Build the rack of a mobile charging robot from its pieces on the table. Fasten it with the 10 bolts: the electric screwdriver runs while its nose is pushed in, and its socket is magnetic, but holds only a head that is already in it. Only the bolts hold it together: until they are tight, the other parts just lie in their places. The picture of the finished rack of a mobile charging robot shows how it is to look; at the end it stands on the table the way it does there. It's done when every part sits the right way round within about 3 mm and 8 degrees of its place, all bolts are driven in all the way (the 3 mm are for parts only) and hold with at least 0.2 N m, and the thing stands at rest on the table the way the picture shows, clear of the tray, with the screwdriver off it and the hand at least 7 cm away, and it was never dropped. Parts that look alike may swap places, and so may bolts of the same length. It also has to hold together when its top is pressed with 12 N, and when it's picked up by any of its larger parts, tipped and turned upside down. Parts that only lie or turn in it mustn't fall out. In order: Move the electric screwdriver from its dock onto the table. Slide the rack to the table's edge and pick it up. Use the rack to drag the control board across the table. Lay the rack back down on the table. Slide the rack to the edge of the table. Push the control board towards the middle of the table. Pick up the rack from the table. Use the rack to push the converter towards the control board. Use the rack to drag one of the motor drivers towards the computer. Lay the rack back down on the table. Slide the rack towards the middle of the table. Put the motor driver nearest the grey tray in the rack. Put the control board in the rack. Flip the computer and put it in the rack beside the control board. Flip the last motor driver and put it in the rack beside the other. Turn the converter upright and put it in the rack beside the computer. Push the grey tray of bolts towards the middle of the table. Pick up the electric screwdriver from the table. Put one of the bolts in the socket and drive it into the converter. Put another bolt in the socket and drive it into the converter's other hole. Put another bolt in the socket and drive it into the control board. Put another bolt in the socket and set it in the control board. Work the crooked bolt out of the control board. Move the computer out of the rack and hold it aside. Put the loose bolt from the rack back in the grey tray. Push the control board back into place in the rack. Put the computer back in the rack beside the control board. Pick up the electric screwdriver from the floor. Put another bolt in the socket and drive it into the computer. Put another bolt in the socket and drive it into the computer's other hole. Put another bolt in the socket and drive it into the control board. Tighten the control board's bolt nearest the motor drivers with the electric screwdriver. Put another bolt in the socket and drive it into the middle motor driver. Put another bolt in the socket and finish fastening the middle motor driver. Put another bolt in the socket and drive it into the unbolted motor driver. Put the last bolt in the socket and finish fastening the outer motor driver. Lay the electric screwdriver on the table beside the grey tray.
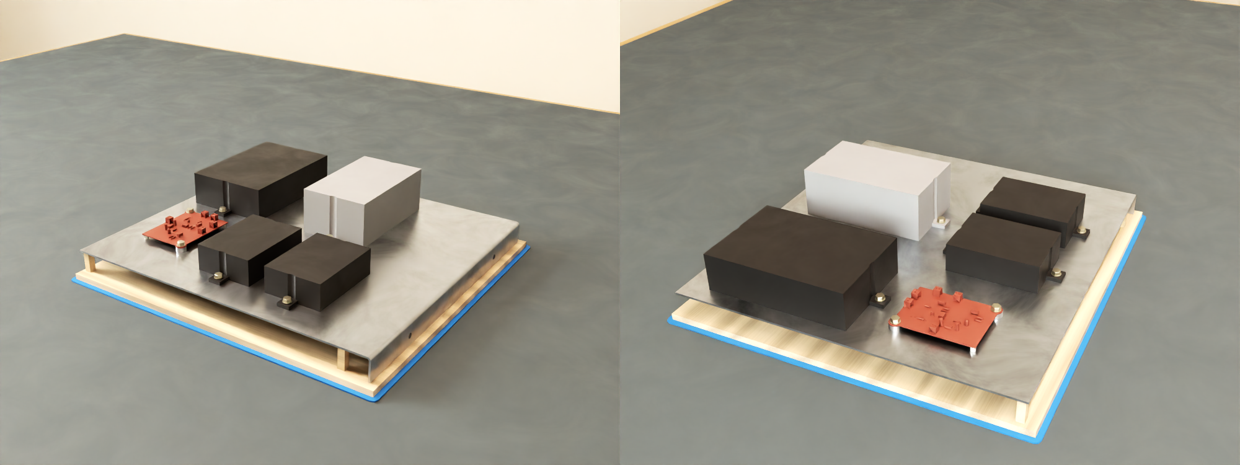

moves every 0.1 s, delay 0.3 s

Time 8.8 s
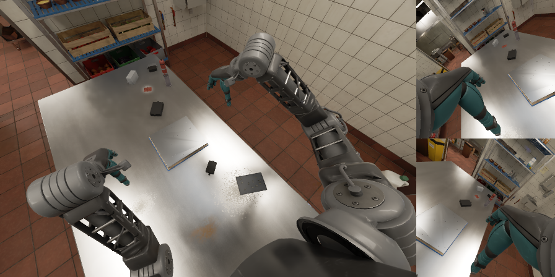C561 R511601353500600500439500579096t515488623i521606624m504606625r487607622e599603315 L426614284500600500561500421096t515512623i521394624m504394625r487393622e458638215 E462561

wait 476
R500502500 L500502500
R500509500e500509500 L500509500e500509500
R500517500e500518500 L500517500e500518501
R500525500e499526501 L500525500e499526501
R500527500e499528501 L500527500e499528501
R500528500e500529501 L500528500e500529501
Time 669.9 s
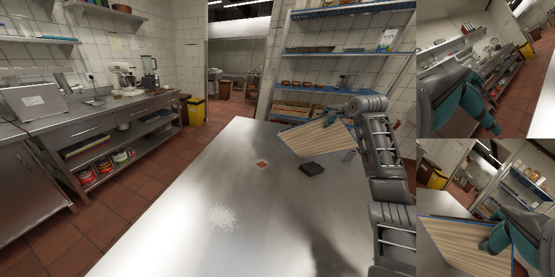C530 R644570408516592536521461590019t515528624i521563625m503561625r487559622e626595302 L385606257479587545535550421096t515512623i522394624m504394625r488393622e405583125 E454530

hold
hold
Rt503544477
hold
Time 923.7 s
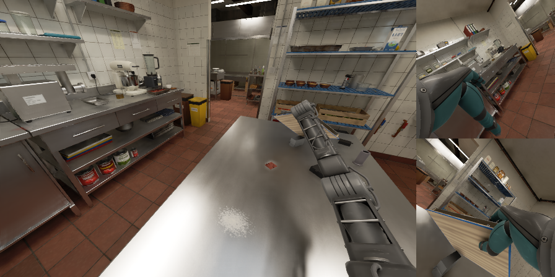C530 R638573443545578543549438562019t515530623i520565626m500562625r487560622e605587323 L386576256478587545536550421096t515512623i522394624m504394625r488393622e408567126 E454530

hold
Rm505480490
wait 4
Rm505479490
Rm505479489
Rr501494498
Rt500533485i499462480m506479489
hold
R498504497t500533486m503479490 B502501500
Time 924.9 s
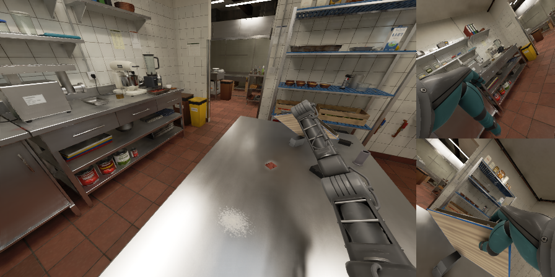C530 R638573443545578543549438562019t515530623i520565626m499562625r487560622e605587323 L386576256478587545536550421096t515512623i522394624m504394625r488393622e408567126 E454530

R498505497i498464481m497481491 B503501500
R499505496t501534485 B505501499
R500505496m498480491 B505502499
R503504495t502533486m500479490 B507503499
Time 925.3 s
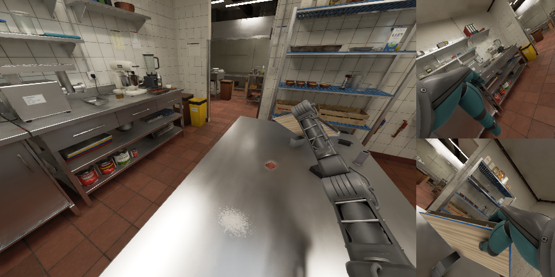C530 R638572443546578543548438562019t514529623i522564626m508563626r487561623e605587323 L386577256478587545536550421096t515512623i522394624m504394625r488393622e407567126 E454530

R503505494495498507500i499463481 B508502499
R503505494 B509502498
R503504494 B510503498
R505506492r501492497 B511504498
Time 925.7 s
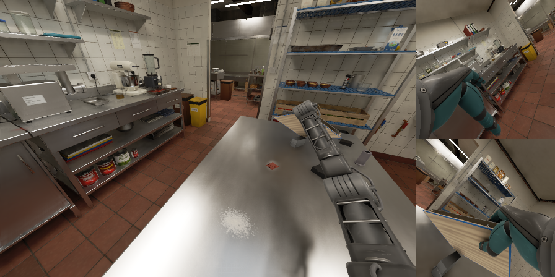C530 R645571437546578542550438561019t514530623i520565626m504563626r487561623e610586318 L388575256479587545535550421096t515512623i522394624m504394625r488393622e407566126 E454530

R505506492 B512504498
R506506492 B513504498
R507505492 B514504498
R507505492 B515505498
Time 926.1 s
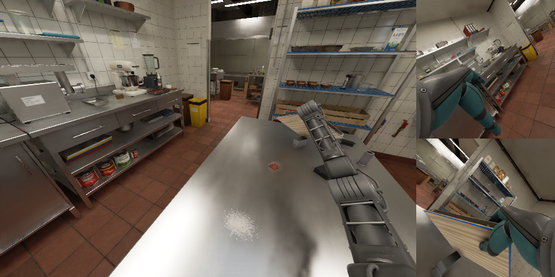C530 R643573441545578543549438562019t514530623i520565626m504563626r487560622e608587321 L384577259478587545535550421096t515512623i522394624m504394625r488393622e405568129 E454530

R507506492495498506500 B515505498
R507506491 B516505498
R508506491 B516505497
R509505492 B516505497
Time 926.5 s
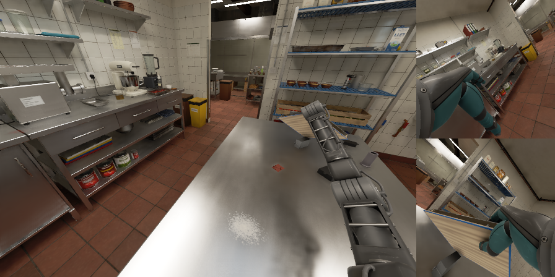C530 R642571438545579543549438562019t514529623i520565626m504563626r487560622e605587319 L379575259479587545535550421096t515512623i522394624m504394625r488393622e400566129 E454530

R508505492 B517505497
R509506492495498507500 B517506498
R509506492 B517506497
R508506491 B517505497
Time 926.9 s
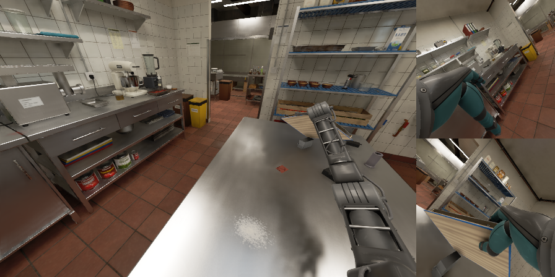C531 R653573433545578543549438562019t514529623i520565626m504563626r487560622e611591316 L383577259479587546534550420096t515512623i522394624m504394625r488393622e403568128 E454530

R509506492495499506500 B517505497
R509505494 B517506498
R508506493495498506500 B516506498
R508506493 B516506498
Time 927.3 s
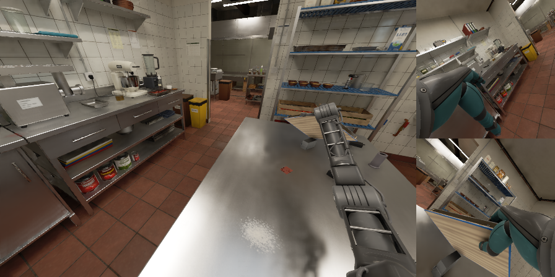C529 R655567435544578544547438563019t514530623i520565626m504563626r487560622e611588319 L385571258478587545536550421096t515512623i522394624m504394625r488393622e407562127 E454530

R508505493 B515505497
R507505494 B515505497
R507505495 B514505498
R506505495 B514505498
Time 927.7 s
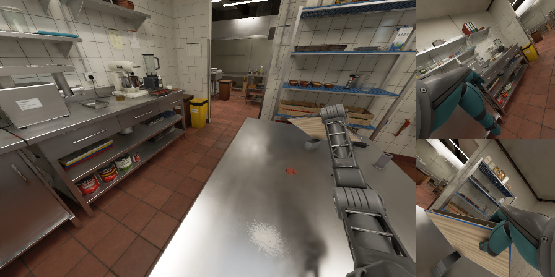C531 R662574427544578544547438563019t514529623i520565626m504563626r487560622e611597313 L384578256479587545535550421096t515512623i522394624m504394625r488393622e404569126 E454530

R506505495495498506500 B513504498
R505505495t502533486 B512504498
R505505496 B510504498
R504505496 B509504498
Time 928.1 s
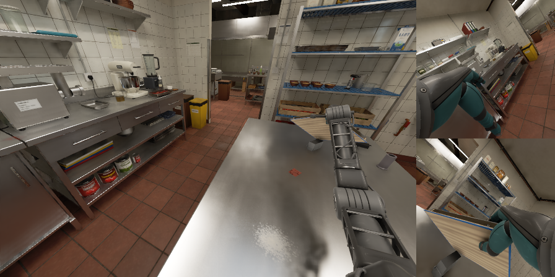C530 R662574425544578544547438563019t514529623i520565626m504563626r487560622e608598313 L380578255479587545535550421096t515512623i522394624m504394625r488393622e401569124 E454530

R504505496 B509503499
R503505497 B508502499
R501505498 B506502499
R501505498 B505502499
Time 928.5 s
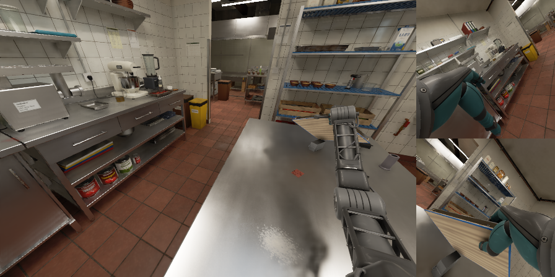C530 R666569431542578545545438564019t514529623i520565626m504563626r487560622e611592319 L385572256478587545537550422096t515512623i522394624m504394625r488393622e408563126 E454530

R500506497 B504502500
R499505498
B501500500
hold
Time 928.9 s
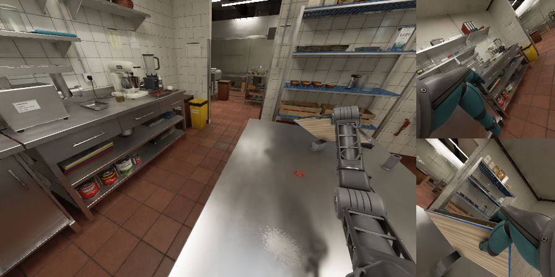C530 R666572425543578545546438564019t514529623i520565626m504563626r487560622e609596314 L382576254478587545536550421096t515512623i522394624m504394625r488393622e403567124 E454530

hold
hold
hold
hold
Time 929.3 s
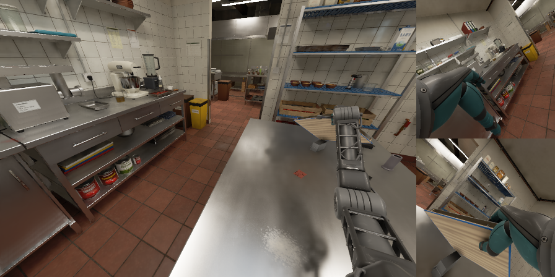C530 R667572425543578545546438564019t514529623i520565626m504563626r487560622e609596314 L382576254478587545536550421096t515512623i522394624m504394625r488393622e403566124 E454530

hold
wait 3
Rt503534486
R499498499502500499500
hold
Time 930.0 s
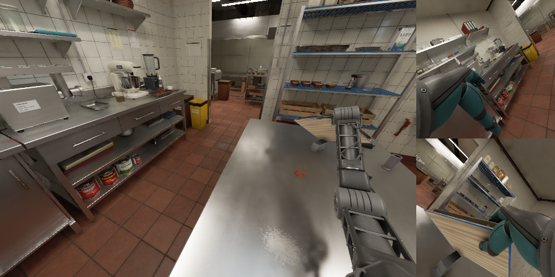C530 R667572425543578545546438564019t514529623i520565626m504563626r487560622e609596314 L382576254478587545536550421096t515512623i522394624m504394625r488393622e403566124 E454530

Rt502536485m501482491
Rt503537484i498466482
L501499502
R499499500 L500496500
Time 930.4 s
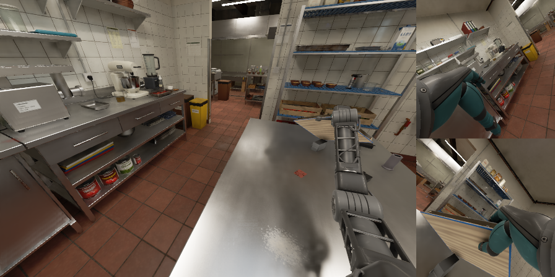C530 R667572424546575548544434561019t515527624i521562626m504560625r487558622e608598314 L382575254478587545536550421096t515512623i522394624m504394625r488393622e403566124 E454530

Ri497467482 L499491499e500491500
R498500499 L500488500e500486500
L500485501e500483500
R498501500 L500484501e500483500
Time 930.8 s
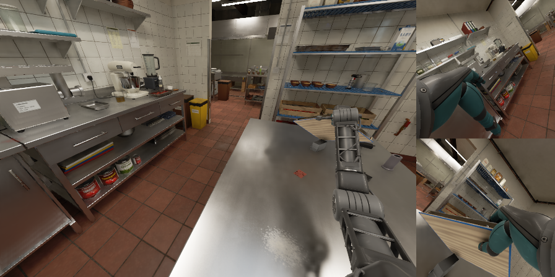C530 R667572425545576547544435561019t515527624i522562626m506561626r487559622e608598314 L382575254478587545535550421096t515512623i522394624m504394625r488393622e403566124 E454530

L500480500e500480500
L500480500e500479500
L500479500e500479500
L500479501e500479500
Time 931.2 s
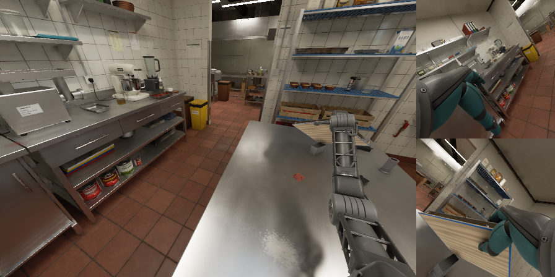C530 R670583426545576547544435562019t515527624i522562626m506561626r487559622e610607314 L386579255478587545536550421096t515512623i522394624m504394625r488393622e407571125 E454530

Re499485498 L500479501e500479500
R499500500t504537484e499485499 L500481500e500481500
Re499484499 L500483500e500484500
R499499500e498481498 L500485500e498485500
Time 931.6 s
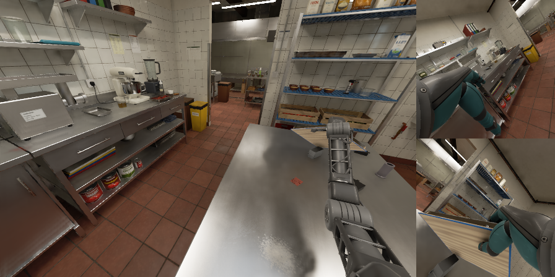C530 R671587422546576547545435561019t514527624i522562626m506561626r487559622e608608310 L384575256479587545534550421096t515512623i522394624m504394625r488393622e403567126 E454530

Re497479497 L500489500e497488500
Re497478497 L500493500e496492499
Re497478497 Le495495499
Re497478497 Le495497499
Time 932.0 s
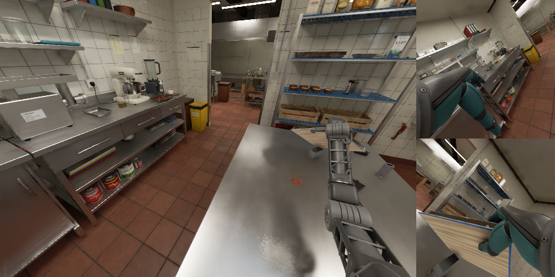C530 R671588422546575546545435561019t515527624i522562626m506561626r487559622e608609310 L384569256479587545534550421096t515512623i522394624m504394625r488393622e404561126 E454530

Re497478497 Le494498499
Re497478497 Le494498499
Re497478497 Le494498499
Re497478497 Le494498499
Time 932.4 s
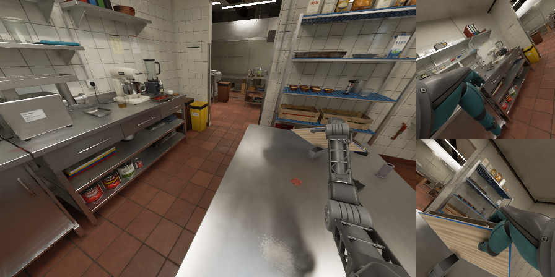C530 R671588422546575546545435561019t515527624i522562626m506561626r487559622e608609310 L384568256479587545534550421096t515512623i522394624m504394625r488393622e405559126 E454530

Rt504537484e497478497 Le494498499
Re497477497 Le494498499
hold
hold
hold
hold
hold
Rt505537484
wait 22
Rt505537484
hold
hold
hold
hold
hold
hold
hold
hold
hold
hold
hold
R500499500497499503500
R500499500495499505500
R500499501493499507500t505537484
R499500500493499508500i497466482
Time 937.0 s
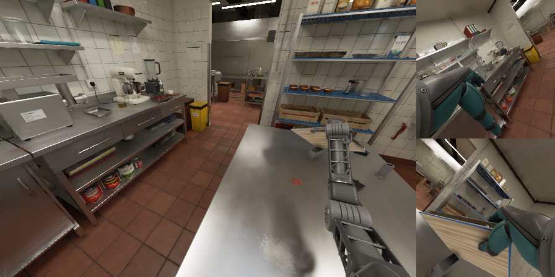C530 R671588422546575546545435561019t515527624i522562626m506561626r487559622e608609310 L384568256479587545534550421096t515512623i522394624m504394625r488393622e405559126 E454530

R498502499494499507500
hold
hold
hold
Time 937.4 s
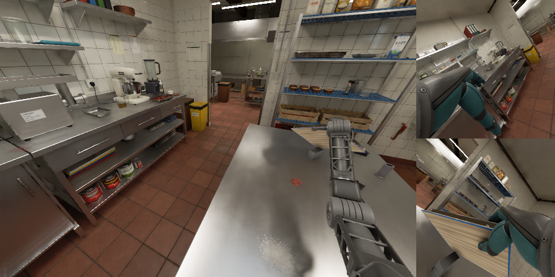C530 R672587422544579543547439563019t516528624i522563626m506562626r487559622e609605311 L384568256479587545534550421096t515512623i522394624m504394625r488393622e405559126 E454530

Rt504535485
R498502499
hold
hold
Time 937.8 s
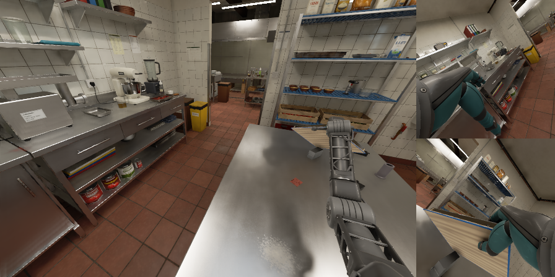C530 R672587422544579543547439563019t516529624i521564626m506562626r487559622e609606311 L384568256479587545534550421096t515512623i522394624m504394625r488393622e405559126 E454530

hold
Rt503535485
R497502499
R491502499495500506500
R484502498495502507500
R478501498495503507500
R476501498495503507500m499481490
R476501498495503507500
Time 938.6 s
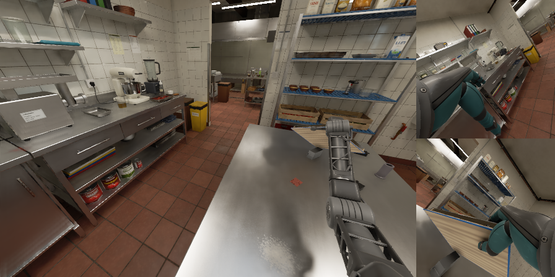C530 R670587422545579542548439563019t516529624i521564626m506562626r487559622e608606311 L384568256479587545534550421096t515512623i522394624m504394625r488393622e405559126 E454530

R477501498495503507500
R477501498495504507500m500482491
R477501498495504507500
R478501498495504506500
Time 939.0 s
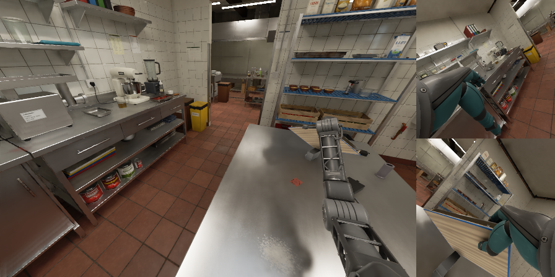C530 R662587421546579539553440560019t516529624i521564626m505562626r487559622e606608311 L384568256479587545534550421096t515512623i522394624m504394625r488393622e405559126 E454530

R478500498496503506500t502535485
R478501498496503507500
R478500499496504507500e498487507
R478500499496505506500r502493498
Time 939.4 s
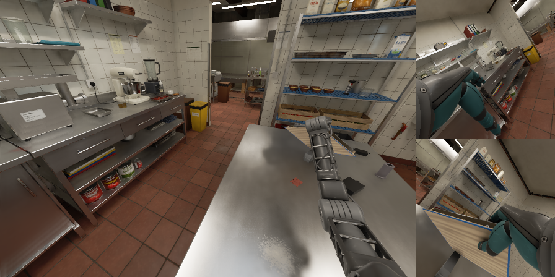C530 R654587421548580535557441557019t516529624i521564626m505562626r487559622e604609312 L384568256479587545534550421096t515512623i522394624m504394625r488393622e405559126 E454530

R479500499496505506500
R480500498497504506500
R481499498497504506500r501492497
R487500499m499481491
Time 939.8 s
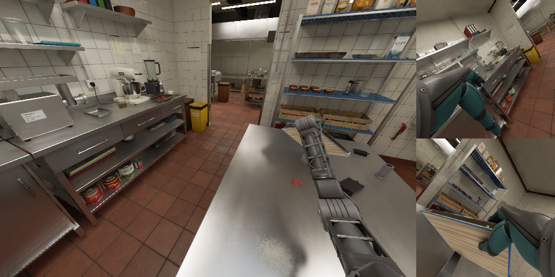C530 R642588425549581532561442554019t515529624i521563626m505562626r488560622e601609317 L382570258478587545535550421096t515512623i522394624m504394625r488393622e403560128 E454530

R494500500497501506500
R498500499m500482491
Rm503485493
hold
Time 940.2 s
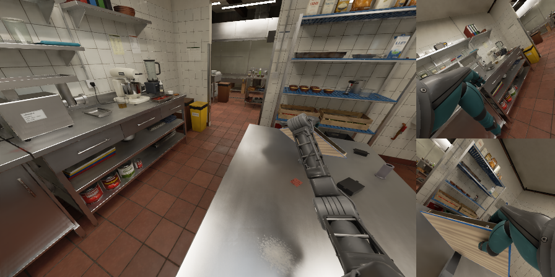C530 R637588425550581530564442551019t515529624i521563626m503562626r488560622e599609318 L382570258478587545535550421096t515512623i522394624m504394625r488393622e403560128 E454530

hold
Rm501483492
hold
hold
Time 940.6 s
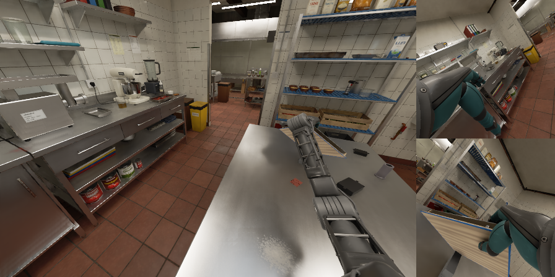C530 R637588425550582529564443551019t515529624i521563626m503562626r488560622e599608319 L382570258478587545535550421096t515512623i522394624m504394625r488393622e403560128 E454530

Rm503484493
hold
hold
Rm502483492
Rr500492497
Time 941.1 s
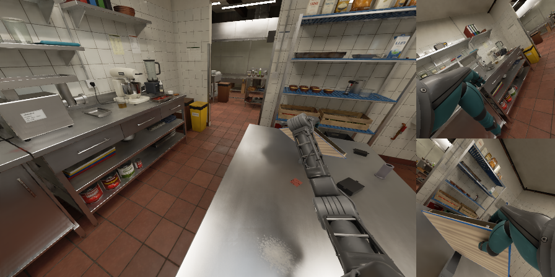C530 R637588425550582530564443551019t515529624i521564626m502562626r488560622e599608319 L382570258478587545535550421096t515512623i522394624m504394625r488393622e403560128 E454530

hold
Rm501482491
hold
hold
hold
hold
hold
hold
hold
hold
hold
hold
hold
hold
hold
hold
hold
hold
hold
hold
hold
hold
hold
hold
hold
hold
hold
hold
hold
hold
hold
hold
hold
hold
hold
Rr501491497
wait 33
R496500498
R489501494
R482501490
R478501488r501491496
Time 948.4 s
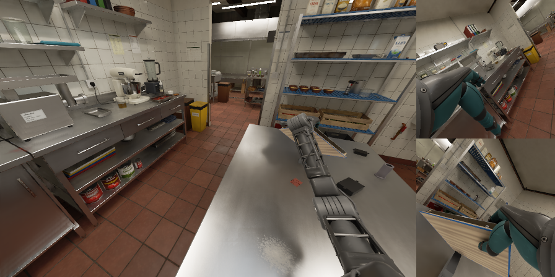C530 R637588425550582529564443551019t515529624i521563626m505562626r487560622e599608319 L382570258478587545535550421096t515512623i522394624m504394625r488393622e403560128 E454530

R478501488
R478501488
R478501488
R478501487
